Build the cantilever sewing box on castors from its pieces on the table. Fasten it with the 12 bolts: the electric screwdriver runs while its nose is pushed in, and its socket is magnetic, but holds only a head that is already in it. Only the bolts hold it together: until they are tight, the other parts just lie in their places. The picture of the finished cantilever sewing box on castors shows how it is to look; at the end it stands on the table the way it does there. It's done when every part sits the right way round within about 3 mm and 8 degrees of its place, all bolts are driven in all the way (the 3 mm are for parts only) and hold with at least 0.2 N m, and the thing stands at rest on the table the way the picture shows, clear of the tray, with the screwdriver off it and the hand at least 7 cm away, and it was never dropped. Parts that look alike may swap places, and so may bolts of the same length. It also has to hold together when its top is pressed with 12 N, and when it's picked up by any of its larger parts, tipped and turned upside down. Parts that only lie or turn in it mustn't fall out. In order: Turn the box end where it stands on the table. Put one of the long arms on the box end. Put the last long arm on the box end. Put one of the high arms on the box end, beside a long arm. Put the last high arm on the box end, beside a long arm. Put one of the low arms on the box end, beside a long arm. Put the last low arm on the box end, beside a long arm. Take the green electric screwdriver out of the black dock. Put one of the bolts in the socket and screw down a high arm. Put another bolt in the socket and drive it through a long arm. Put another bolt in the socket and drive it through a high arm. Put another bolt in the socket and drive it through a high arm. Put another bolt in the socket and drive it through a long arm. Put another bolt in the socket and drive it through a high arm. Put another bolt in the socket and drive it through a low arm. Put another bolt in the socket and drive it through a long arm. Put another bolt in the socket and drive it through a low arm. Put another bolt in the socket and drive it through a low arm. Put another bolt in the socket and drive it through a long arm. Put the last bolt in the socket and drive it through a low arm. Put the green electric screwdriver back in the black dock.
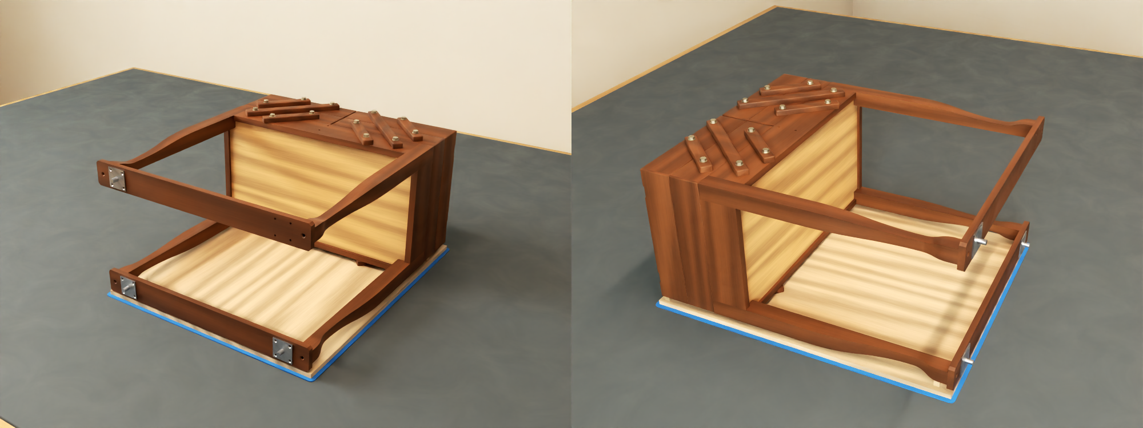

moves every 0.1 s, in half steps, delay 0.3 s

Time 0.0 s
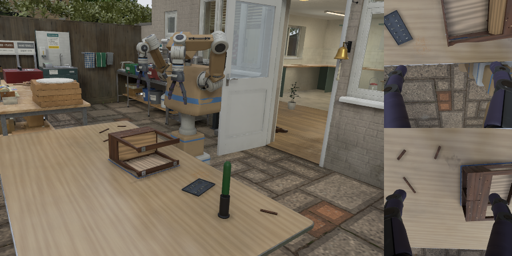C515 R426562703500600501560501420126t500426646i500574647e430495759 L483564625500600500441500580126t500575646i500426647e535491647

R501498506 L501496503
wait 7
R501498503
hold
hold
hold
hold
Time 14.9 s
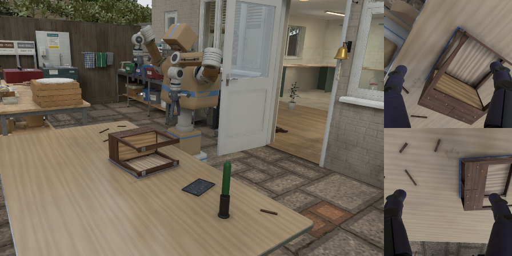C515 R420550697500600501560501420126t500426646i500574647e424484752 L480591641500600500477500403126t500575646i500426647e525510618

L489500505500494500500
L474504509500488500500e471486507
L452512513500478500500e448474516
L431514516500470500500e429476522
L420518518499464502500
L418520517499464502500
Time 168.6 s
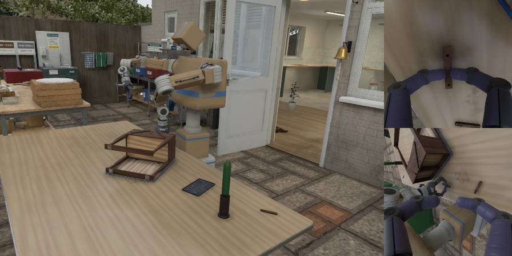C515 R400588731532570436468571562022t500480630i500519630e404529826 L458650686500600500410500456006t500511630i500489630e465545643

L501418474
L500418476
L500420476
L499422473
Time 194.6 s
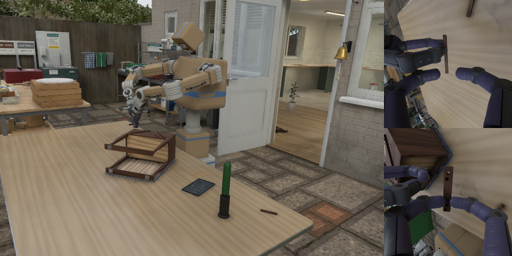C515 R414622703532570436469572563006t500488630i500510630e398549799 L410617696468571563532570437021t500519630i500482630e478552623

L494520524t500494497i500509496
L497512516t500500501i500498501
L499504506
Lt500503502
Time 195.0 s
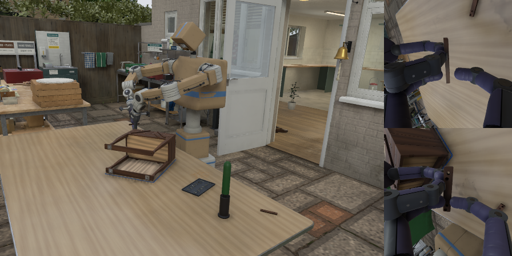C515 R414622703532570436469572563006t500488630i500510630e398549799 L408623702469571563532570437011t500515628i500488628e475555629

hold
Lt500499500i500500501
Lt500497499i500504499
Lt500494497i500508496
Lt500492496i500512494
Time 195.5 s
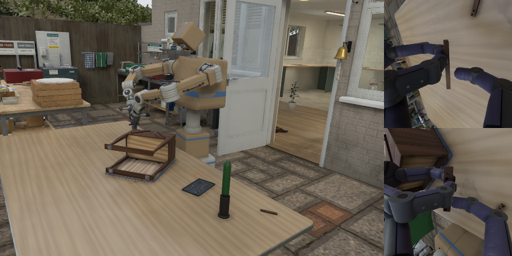C515 R414622703532570436469572563006t500488630i500510630e398549799 L407624703468571563532570437017t500517630i500483630e474556630

hold
Lt500496499
Lt500498500i500504499
Lt500497499i500506498
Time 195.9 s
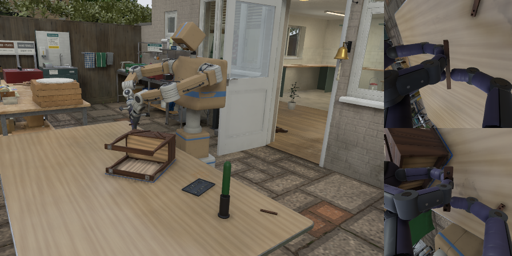C515 R414622703532570436469572563006t500488630i500510630e398549799 L407623703468571563532570437002t500510627i500491627e474556630

Lt500496498
Lt500494498i500508497
Rt500504498
Li500509496
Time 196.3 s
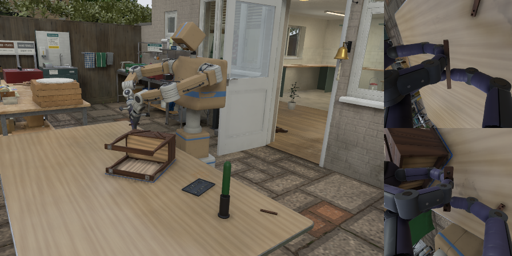C515 R414622703532570436469572563006t500488630i500510630e398549799 L407623703468571563532570437002t500510628i500492628e474556630

Lt500494497i500510495
hold
Ri500492495
hold
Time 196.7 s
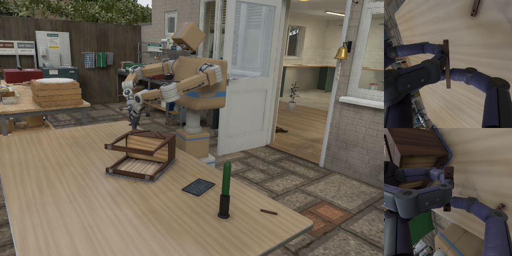C515 R414622703532570436469572563006t500488630i500511630e398549799 L407623702468571563532570437001t500509628i500491629e474556630

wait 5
Rt500503499i500494497
Rt500501500i500498499
Rt500499500i500501500
Rt500496500i500504500
Rt500494500i500506500 Li500510494
Rt500495500i500506500 Lt500494498
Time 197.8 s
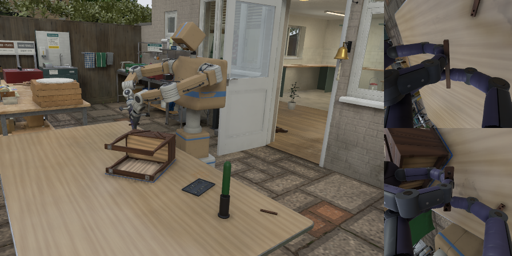C515 R414622703532570436469572563006t500488630i500511630e398549799 L407623702468571563532570437001t500509628i500492629e474556630

Rt500497500
hold
hold
hold
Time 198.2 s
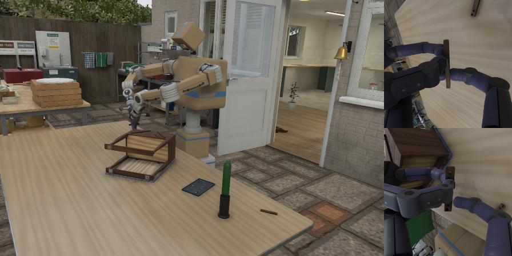C515 R414622703532570436469572563017t500483630i500517630e398549799 L407624703468571563532570437001t500509629i500491629e474556630

R504496502
R503494503
R499492506 L503500497
R499490508 L509510489
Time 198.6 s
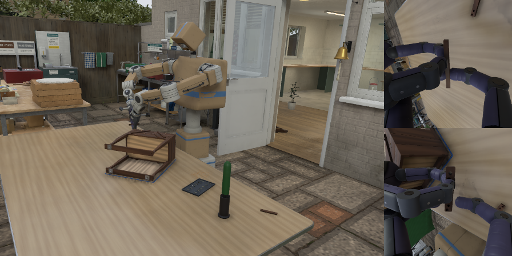C515 R414622703532570436469572563019t500482630i500518630e398549799 L407624703468571563532570437000t500509629i500491629e474556630

R498486510t500499500i500501500 L518518480497504503500e506500492
R497484512 L525516483489512506500
R495480515 L529506489481520509500
R494478519 L532504497477526512500
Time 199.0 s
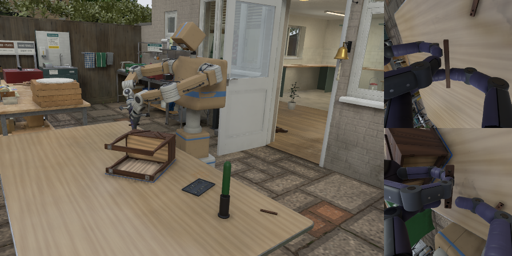C515 R413621705532570436469572563020t500482630i500518630e398548801 L408625701469571563532570436000t500509629i500491629e475556629

R489476519 L533502500476526513500
R485474518 L540504503476528513500
R491472520 L535506496475528513500
R492470523 L535510492476528509500
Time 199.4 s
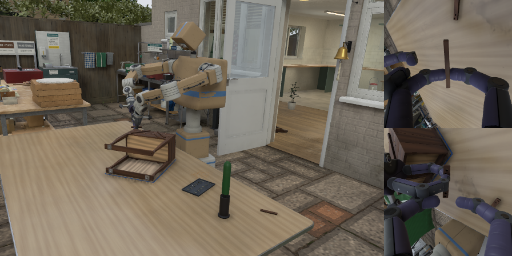C515 R412617708532570436469572562021t500481630i500519631e398545805 L414628699473577558517563424000t500509629i500492629e475552628

R492472523t500499500i500501500 L535510490476528509500
R493470521 L537512491476530509500
R493470521 L538514489477530507500
R493470521 L537512491478530505500
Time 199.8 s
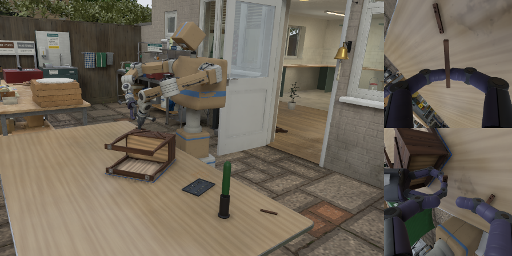C515 R409612713532570436469572563021t500481630i500519631e399542810 L420630698476584549497550413000t500509629i500492629e474548628

R493472521 L538512489478530505500t500494496
R493472521 L540512490480530506500e487480514
R494470519 L540512490480530504500
R494468519 L539514491479532502500
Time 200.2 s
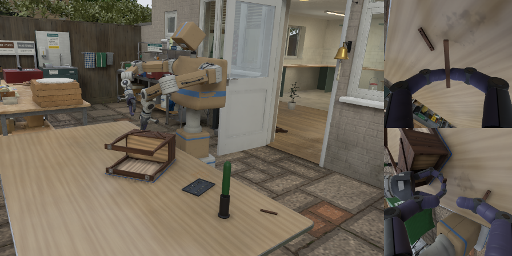C515 R407606717532570436469572562023t500480630i500519631e400538814 L428633696481590539475534409000t500509629i500492629e472545630

R494468519 L537514491479532502500
R495468520 L537514491481532502500
R496468518 L538514489482532501500
R496472518 L538514489480532500500
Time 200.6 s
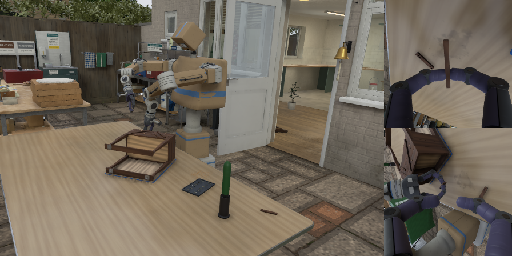C515 R405601722532570436469572563023t500480630i500520631e401535819 L436636693486595530454520413000t500508629i500492629e469542633

R495474515 L535512490480532500500
R495476515 L534512489483532499500
R494476513 L532512488484534497500
R497480512502500501500e503482503 L531512490485534495500
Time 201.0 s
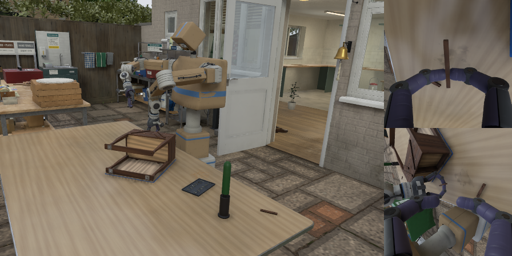C515 R404595726532570436469572563023t500480630i500520631e402533822 L443640691491598519435509424000t500508629i500492629e467540637

R498482510 L530512492483534494500
R499484508 L530512492483532494500
R501486507 L525514494486530496500
R502488505 L519530493490522498500
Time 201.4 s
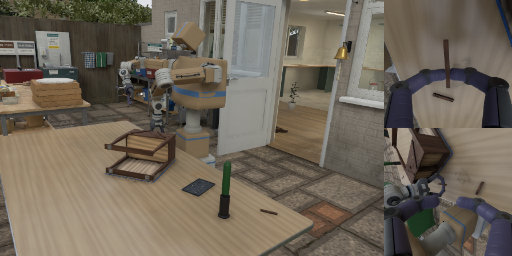C515 R402591729532570436469571563023t500480630i500520631e403529824 L449643689497600509419503442000t500508629i500492629e464539643

R503490503 L511544496e501544512
R501490503 L506542496
R501490503 L505528498500500500500
L504512500
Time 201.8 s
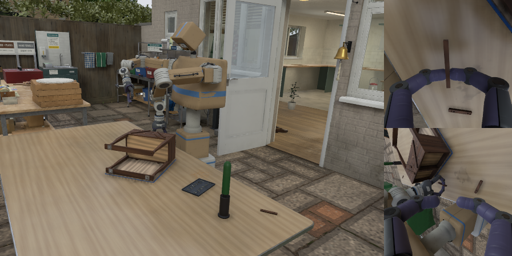C515 R402589730532570436469571563023t500480630i500520631e404529825 L453648687500600500410501457000t500508629i500492629e463544647

hold
R504498500
hold
hold
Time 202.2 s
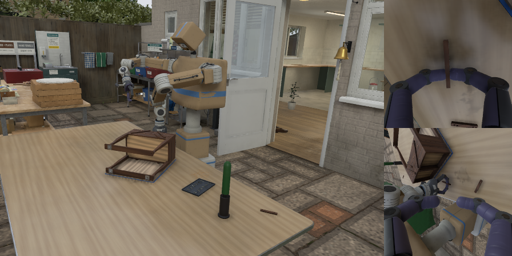C515 R401588731532570436469571563023t500480630i500520631e404528826 L454654687501600500409501458000t500508629i500492629e464548648

hold
L501504498
L501512498e505520498
L502516501
L504514500e507526499
L503512499
